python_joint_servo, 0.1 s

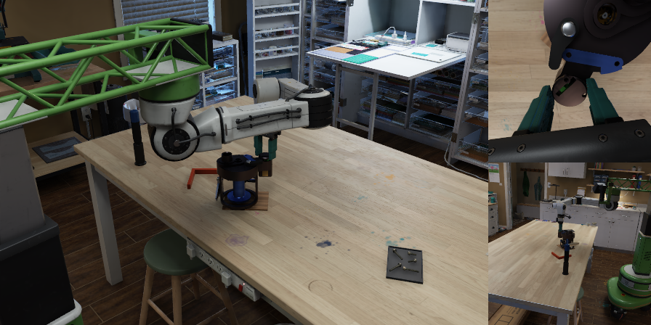R joints 32 91 -98 91 -88 82 -125, 805 131 171, -1 -1 -100, -7 100 -1, 47. Torso joints 396. Base. Camera -337 -894 896, 64 63 -44, 69 -72 -2
arm.servo_j([0.551, 1.596, -1.713, 1.595, -1.544, 1.437, -2.174])
arm.gripper.move(0.047)
torso.move(0.396)
base.move(0.000, 0.000, 0.000)

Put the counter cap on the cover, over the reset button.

arm.servo_j([0.549, 1.592, -1.717, 1.594, -1.548, 1.434, -2.173])
arm.gripper.move(0.042)
